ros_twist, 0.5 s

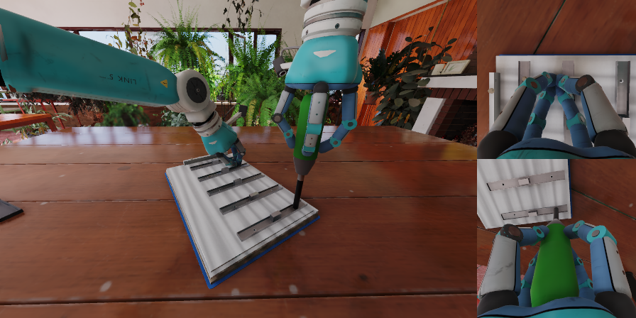R 328 -224 141, 0 -1 -100, -71 -71 0, 26, tips 0 -20 122, 20 0 122, 0 19 122, -21 0 122. L 525 -189 29, 15 -54 -83, -64 -69 33, 0, tips 0 6 123, 5 0 124, 0 -4 124, -2 0 124. Base. Head -24 25. Camera 163 -37 221, 83 -37 -42, -40 -92 0

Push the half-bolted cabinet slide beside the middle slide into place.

right_twist: {linear: {x: 0.000, y: 0.000, z: 0.000}, angular: {x: 0.00, y: 0.00, z: 0.00}}
right_gripper: {position: 0.012}
right_thumb: {thumb_x: 0.000, thumb_y: 0.000, thumb_z: 0.000}
right_index: {index_x: 0.000, index_y: 0.000, index_z: 0.000}
right_middle: {middle_x: 0.000, middle_y: 0.000, middle_z: 0.000}
right_ring: {ring_x: 0.000, ring_y: 0.000, ring_z: 0.000}
left_twist: {linear: {x: -0.001, y: 0.000, z: 0.000}, angular: {x: 0.00, y: 0.00, z: 0.00}}
left_gripper: {position: 0.000}
left_thumb: {thumb_x: 0.000, thumb_y: 0.000, thumb_z: 0.000}
left_index: {index_x: 0.000, index_y: 0.000, index_z: 0.000}
left_middle: {middle_x: 0.000, middle_y: 0.000, middle_z: 0.002}
left_ring: {ring_x: 0.000, ring_y: 0.000, ring_z: 0.000}
cmd_vel: {linear: {x: 0.000, y: 0.000}, angular: {z: 0.000}}
head: {pan: 0.00, tilt: 0.00}
